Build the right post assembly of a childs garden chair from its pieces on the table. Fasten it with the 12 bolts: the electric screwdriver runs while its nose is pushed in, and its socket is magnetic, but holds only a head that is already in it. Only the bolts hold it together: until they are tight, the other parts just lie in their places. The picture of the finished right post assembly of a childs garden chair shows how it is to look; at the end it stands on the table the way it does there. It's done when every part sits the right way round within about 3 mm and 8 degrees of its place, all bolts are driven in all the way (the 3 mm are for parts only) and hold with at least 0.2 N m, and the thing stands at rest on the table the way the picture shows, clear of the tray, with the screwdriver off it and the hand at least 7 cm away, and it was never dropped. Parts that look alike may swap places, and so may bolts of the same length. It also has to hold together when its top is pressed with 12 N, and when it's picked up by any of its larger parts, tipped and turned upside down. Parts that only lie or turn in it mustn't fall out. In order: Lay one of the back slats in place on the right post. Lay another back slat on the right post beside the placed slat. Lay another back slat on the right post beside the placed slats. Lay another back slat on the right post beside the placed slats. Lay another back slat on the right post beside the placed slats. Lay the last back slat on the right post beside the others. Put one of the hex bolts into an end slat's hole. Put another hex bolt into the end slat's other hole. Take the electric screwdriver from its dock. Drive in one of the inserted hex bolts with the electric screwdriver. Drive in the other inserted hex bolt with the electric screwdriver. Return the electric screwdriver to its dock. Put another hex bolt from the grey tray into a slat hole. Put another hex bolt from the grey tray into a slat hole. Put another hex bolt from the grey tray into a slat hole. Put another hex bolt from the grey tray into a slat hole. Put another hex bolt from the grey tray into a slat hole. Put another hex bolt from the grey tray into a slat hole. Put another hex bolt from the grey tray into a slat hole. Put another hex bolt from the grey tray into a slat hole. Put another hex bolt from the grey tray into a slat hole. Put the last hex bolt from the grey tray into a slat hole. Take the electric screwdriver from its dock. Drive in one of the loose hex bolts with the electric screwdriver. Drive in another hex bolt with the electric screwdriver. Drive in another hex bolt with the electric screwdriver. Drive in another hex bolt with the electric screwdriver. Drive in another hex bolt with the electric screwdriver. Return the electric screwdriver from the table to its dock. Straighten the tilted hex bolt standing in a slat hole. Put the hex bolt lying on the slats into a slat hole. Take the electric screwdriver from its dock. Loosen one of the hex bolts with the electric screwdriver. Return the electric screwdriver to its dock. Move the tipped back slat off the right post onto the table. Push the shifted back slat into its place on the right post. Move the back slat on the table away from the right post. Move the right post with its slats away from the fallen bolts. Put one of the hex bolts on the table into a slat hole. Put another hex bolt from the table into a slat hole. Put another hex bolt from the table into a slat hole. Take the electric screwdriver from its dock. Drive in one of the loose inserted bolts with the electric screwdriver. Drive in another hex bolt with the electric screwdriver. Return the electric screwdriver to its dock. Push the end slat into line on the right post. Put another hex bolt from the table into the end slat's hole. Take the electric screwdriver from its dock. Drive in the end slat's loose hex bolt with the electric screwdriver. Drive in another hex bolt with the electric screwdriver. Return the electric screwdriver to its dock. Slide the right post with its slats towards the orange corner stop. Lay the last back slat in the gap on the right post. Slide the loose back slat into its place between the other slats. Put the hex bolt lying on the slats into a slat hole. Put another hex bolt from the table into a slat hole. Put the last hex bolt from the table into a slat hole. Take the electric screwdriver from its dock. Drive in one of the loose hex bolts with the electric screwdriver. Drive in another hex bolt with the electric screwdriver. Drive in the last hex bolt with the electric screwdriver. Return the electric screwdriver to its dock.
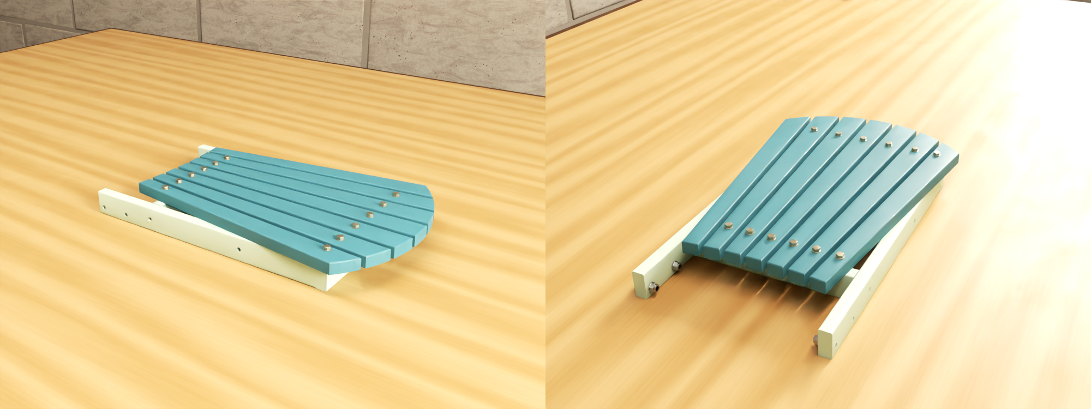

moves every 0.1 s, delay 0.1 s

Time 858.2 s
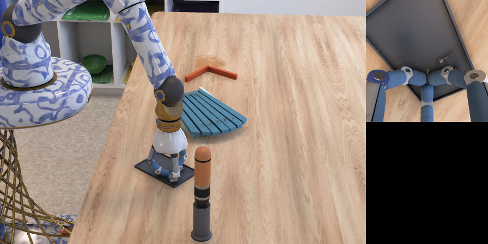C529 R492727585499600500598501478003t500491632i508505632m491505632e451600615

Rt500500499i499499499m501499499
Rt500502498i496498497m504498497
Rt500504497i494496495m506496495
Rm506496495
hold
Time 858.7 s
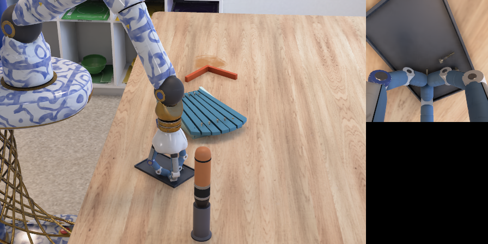C529 R492727585499600500598501478000t500492632i507504632m492504632e451600615

Ri495497496
hold
hold
hold
hold
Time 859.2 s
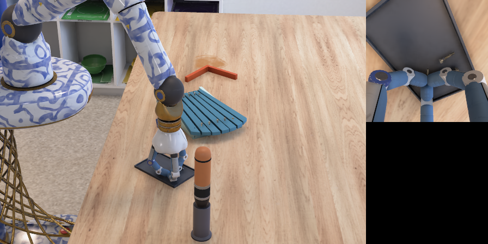C529 R492727585499600500598501478000t500492632i507504632m492504632e451600615

hold
Rm507497495
hold
Rt500503498m506497495
R500495500i496497497m505497496
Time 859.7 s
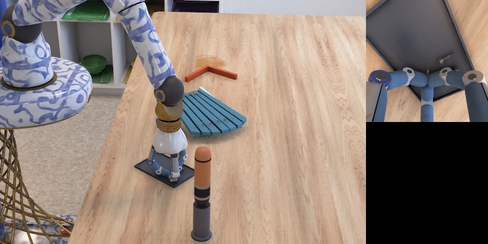C529 R492727585499600500598501478000t500492631i507504632m493504632e451600615

R500487500i497497497
R501478502t500502498
R502472504t500502499
R506467511i497497498
R511466520
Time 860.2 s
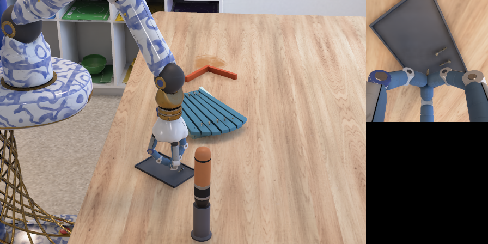C529 R493715587500600500598500478000t500492631i507504632m493504632e448593619

R517473532500498500500m504498497
R522484541499497499500
R525493546498496499500i498498498
R525497548498496499500i497498497
R525499547498495499500
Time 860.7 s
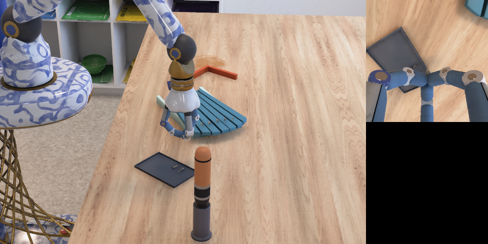C529 R502707606501600498599499483000t500492632i507504632m493504632e448588630

R525500547498495499500
R525500547497496499500
R525500548497496499500t500502499
R525500548498495499500
R525500548498495499500
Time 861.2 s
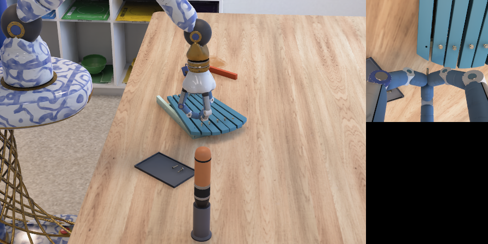C529 R514707631503600493600496491000t500492632i507504632m493504631e452589646

R525500547498496498500
R524500547498496498500
R523500544498496499500
R521501540498496499500
R519503535498497499500
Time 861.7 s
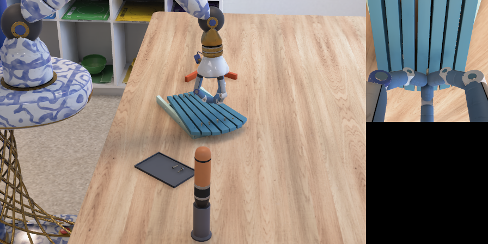C529 R525707655505599490600495499000t500492632i507504632m493504631e456594660

R516505532498497499500m503497498
R513508526
R510511521
R507514514
R504515508
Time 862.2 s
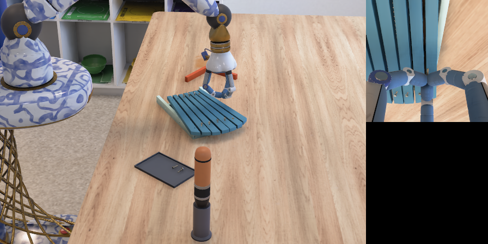C529 R531711670506599488600494502000t500492632i507504632m493504632e460602669

R502510503
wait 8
Rm502498498
hold
hold
hold
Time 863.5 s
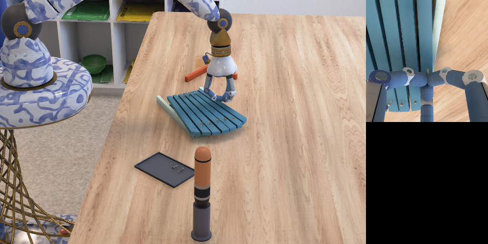C529 R532715671507599488600493502000t500492632i507504632m493504631e462606671

Ri496497496
hold
R499500500t500503498i495497495m504497497
R496503499500498500500i494496495
R493506497499496500500m505497497
R494506497
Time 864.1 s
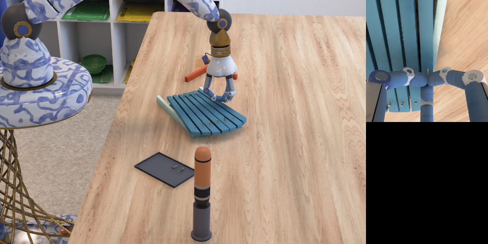C529 R531716671507599488600494504000t500492632i507504632m493504631e461605671

R496505498
R498503499
R499502499m504497497
R499502500i493496494
Ri495497496m503498498
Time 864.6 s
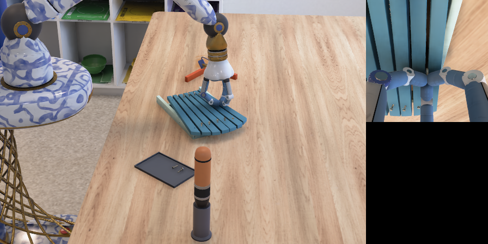C529 R530718670507599487600493506000t500492632i507504632m493504631e461605671

Rt500501499i498499498m501499499
Rt500499500i501500500m499500500
Rt500498500i501501500m499501500
Rt500498500i502501500m498501500
Rt500497500i503502500m498502500
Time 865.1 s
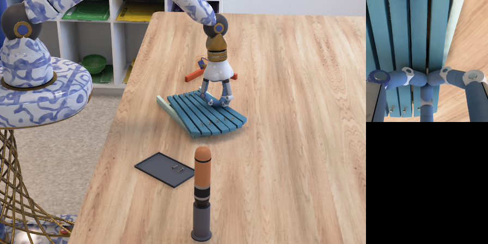C529 R530718670507599487600493506002t500490632i508504632m492504631e461605671

Rt500497500i504502500m497502500
Rt500497501m497502501
hold
hold
R500500500502500501500t500499500i500501500
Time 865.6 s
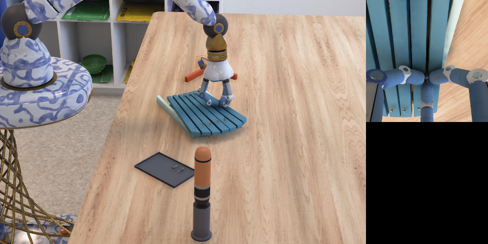C529 R530718670507599487600493506011t500487633i512506632m489506632e461605671

R500501500507500504500
R500501500512498507500
R500501500510487506500
R500500500505475503500
R500499501501468501500
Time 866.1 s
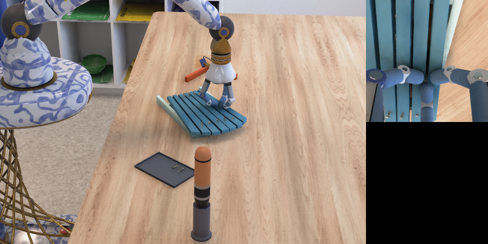C529 R529719670500600499599500512012t500486632i512507632m488507632e464607663

R500499500500472500500
R501500500500499500500
R500500500500528500500
R500500500500544500500
R500499500500547499500
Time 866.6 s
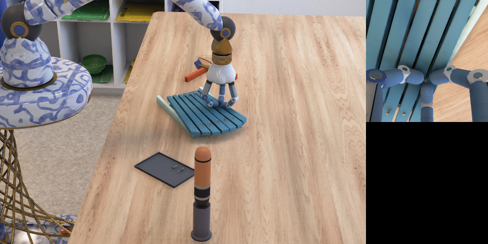C529 R529719671499600500598501519012t500486632i512507632m488507632e464608662

R500499500500547499500
R500500500500540500500
R500500500500507500500
R500500500500474500500
R499499499500466500500
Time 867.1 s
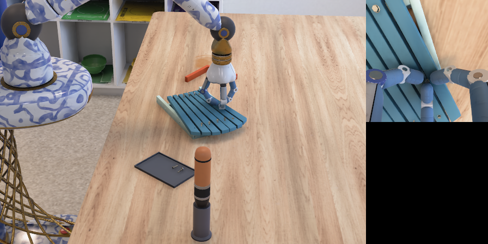C529 R529719671499600500594501465012t500486632i512507632m488507632e464608666

R500499500500475500500e500500496
R500500500500487500500
R500500501500495500500
hold
hold
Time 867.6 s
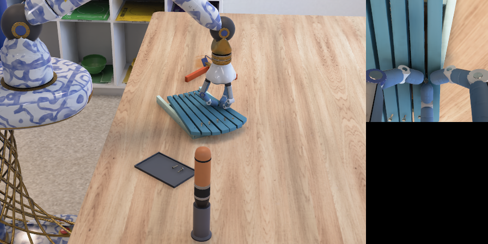C529 R529718671500600500600500502012t500486632i512507632m488507632e464607664

Rt500503500i498499500m502499500
Rt500505500i496498500m504498500
Rt500505500
Rt500505500i496497500m504498500
Rt500505500i496497500m504498500
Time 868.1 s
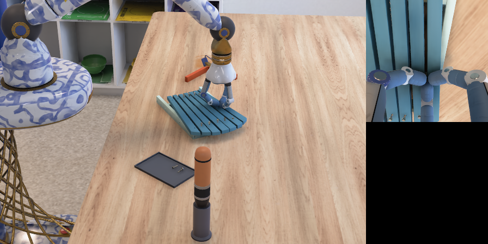C529 R529718671500600500600500502003t500491632i509505632m492505632e464607664

Rt500500501i496497500m500500501
Rt500501499i499500499m501499499
Rt500503497i497498497m504497496
R500500500t500504497i496498496m505497496
R500498500m506497496
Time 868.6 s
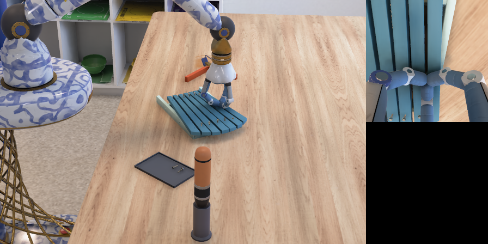C529 R529718671500600500600500502001t500492633i507504633m492505633e464607664

R500495500t500505497i495497496
R500491500t500505496i494497495m507496495
R500489500t500506496i493496495
R500488500m507495495
R499488500
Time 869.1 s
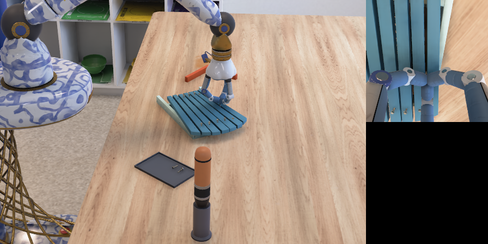C529 R529714671500600500600500502000t500492633i507504632m493505633e463605664

R495488501
R490489504500501500500
R482493508500503500500m507496494
R473497510500505501500
R467499512500505501500
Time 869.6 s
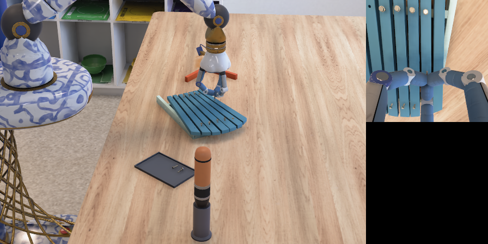C529 R524710673500600500600500499000t500492633i507504632m493504633e459599664

R465500513500506500500
R466500513500506500500m508496494
R469500513500505501500
R472500511500504501500
R476501509500504501500
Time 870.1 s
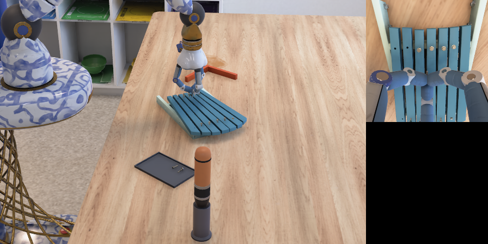C529 R506710678500600500599500490000t500492633i507504632m493504633e451590668

R480501508500503501500
R484502507500502501500
R489504504
R495505502500501500500
R498504501
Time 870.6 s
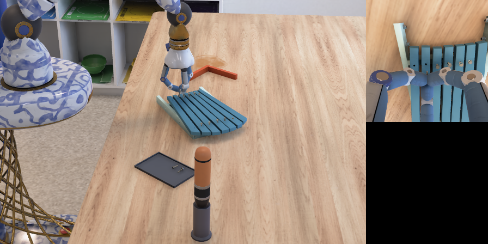C529 R497711681499600500599501485000t500492633i507504632m493504633e446586671

hold
hold
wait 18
R500501501m508496493
R499501503
R497502504
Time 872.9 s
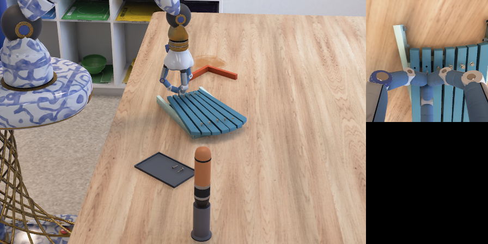C529 R497712682499600500599501485000t500492633i507504632m493504633e447586671

R497502503
R499502501
R500502500
R500502500
hold
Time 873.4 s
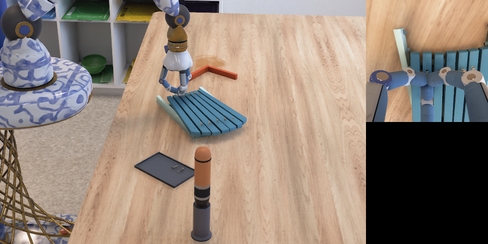C529 R496714683499600500599501485000t500492633i507504632m493504633e447587672

R500501500
R500501500
R500501500
R500501500
R499501500
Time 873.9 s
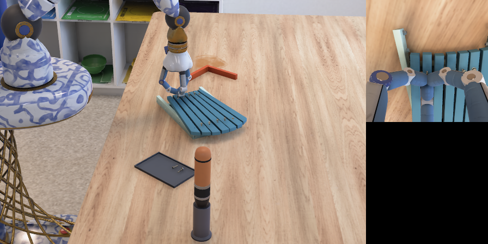C529 R496714683499600500599501485000t500493633i507504632m493504633e447587672

R500502500
R500502500
R500502500
R500502500
R500502500
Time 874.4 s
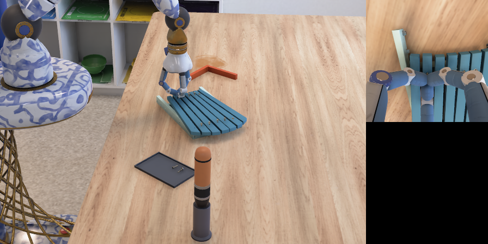C529 R496715683499600500599501485000t500493633i507504632m493505633e448588672

R500502500
R500502500m508495494
R500502500
R500502500
hold
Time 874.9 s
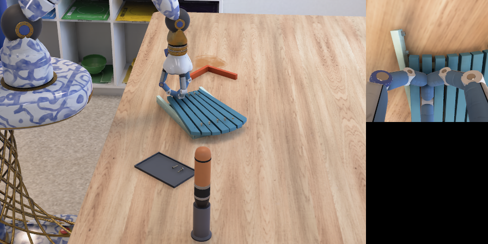C529 R496716683499600500599501485000t500493633i506504632m493504633e449589673

R499502500
R500500500
hold
hold
hold
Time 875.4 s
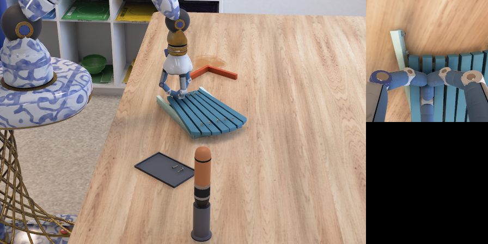C529 R496717683499600500599501485000t500493633i506504632m494504633e449589673

hold
hold
hold
Rt500505497i494497496m506496496
Rt500502499i498499499m502499499
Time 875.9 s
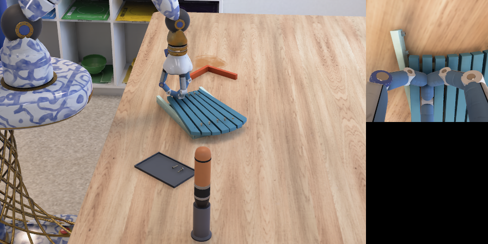C529 R496717683499600500599501485000t500493633i506504632m494504633e449589673

Rt500499500i501500500m499500500
Rt500498500i501501500m499501500
Rt500497500i502501500m498501500
Rt500496500i504502500m496502500
hold
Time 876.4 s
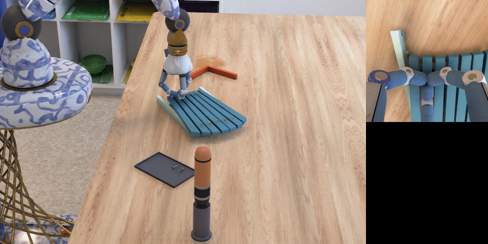C529 R496717683499600500599501485002t500490633i508504632m492505633e449589673

hold
hold
R500498500
R500495500
R500492500
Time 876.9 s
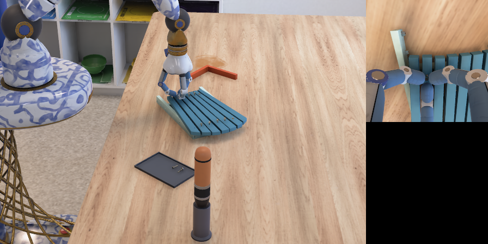C529 R496716683499600500599501485008t500488633i511506632m489506633e448588673

R500489500
R500491500
hold
hold
hold
hold
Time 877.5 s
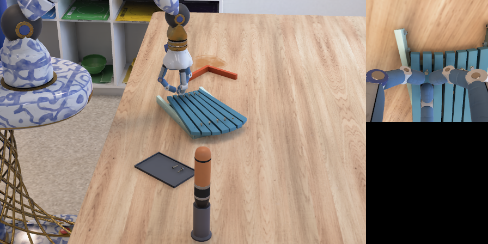C529 R496713683499600500599501485008t500488633i511506632m489506633e446587672

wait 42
R500499499
R499494494
R499488488
R498486477500503500500
R498490466500507500500
R497494456500510500500
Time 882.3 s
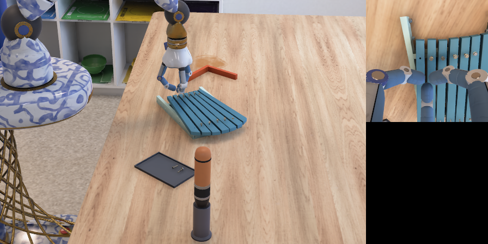C529 R496708676500600500598500482008t500488633i511506632m489506633e445584669

R496497449500512500500
R497498446500514500500
R497499445500515500500
R496500445500515500500
R496500446500515500500
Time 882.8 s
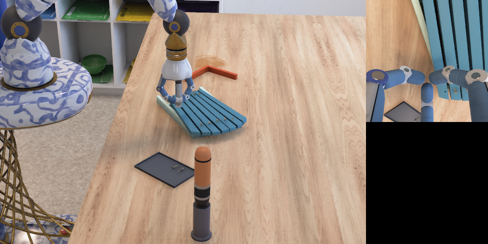C529 R496707649500600501591500460008t500488633i511506632m489506633e445581657

R495500445500514500500
R495500445500514500500
R495500445500514500500
R496501446499515500500
R496502449499514500500
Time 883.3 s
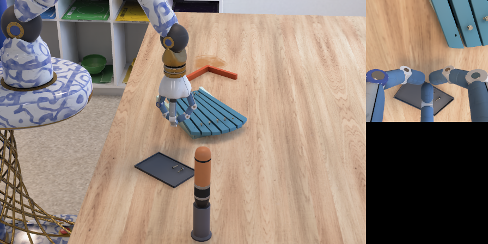C529 R495707618500600501576501435008t500488633i511506632m489506633e447584641

R497503453500512500500
R497506458500510500500
R498511464499507500500
R498516474499504500500
R498520482
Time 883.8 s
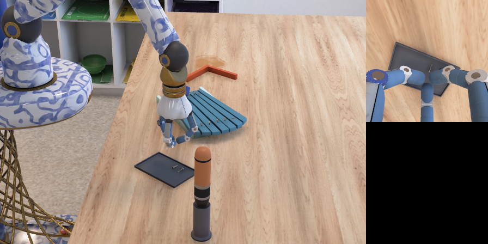C529 R495711598500600501565501424008t500488633i511506632m489506633e449589632

R499520488
R499517493
R499510497
R500504499
hold
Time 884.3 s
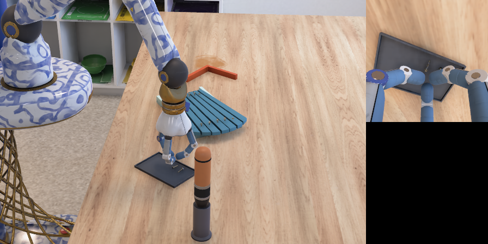C529 R495719594500600501565501424008t500488633i511506632m489506633e453595627

R500500500
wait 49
R500502500
R500508500
R499513499
R499514499
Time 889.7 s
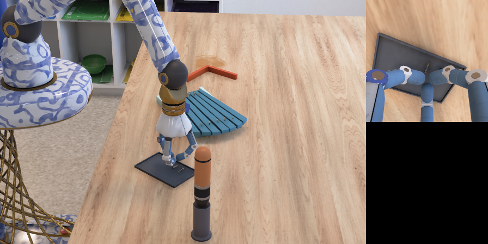C529 R495721594500600501565501424008t500488633i511506632m489506633e454597626

R500513500
R501510500500500499500
R500506500
hold
R500501500
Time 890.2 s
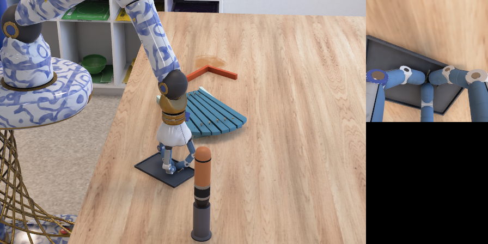C529 R495727593500600501565500424008t500488633i511506632m489506632e455599625

Rt500502500i499500500m501499500
Rt500505500i496498500m504498500
hold
Rt500504500i496498500m504498500
Rt500500499i499500499m501499499
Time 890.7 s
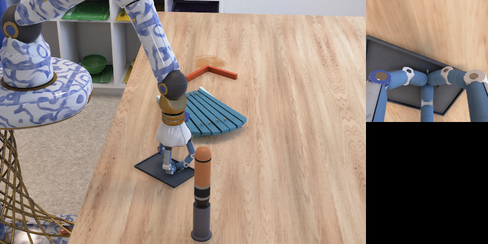C529 R495727593501600501565500424002t500492632i508505633m492505632e455599625

Rt500502498i497498497m503498497
Rt500504497i494497495m506496495
Ri494496495
Rm506496495
hold
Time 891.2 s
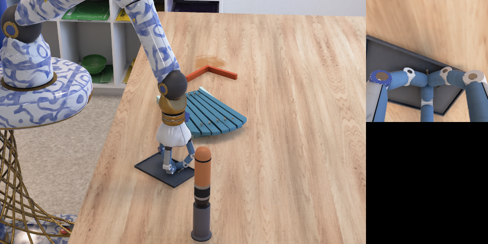C529 R495727593501600501565500424000t500493632i507504631m492504632e455600625

hold
Ri495497497
Ri495498497
hold
Rm506498496
